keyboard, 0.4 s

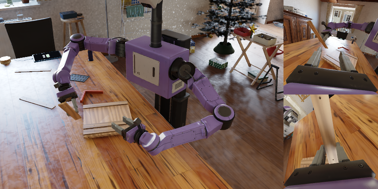R -360 814 1171, 36 59 -73, -93 26 -25, 36. L -104 770 1019, -72 -1 69, 69 0 72, 58. Base. Camera 987, 0 52 86, 100 0 0

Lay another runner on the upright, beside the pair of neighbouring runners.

R> d47 r14 s13 k14 q8 l2 x10 L> a5 r5 w4
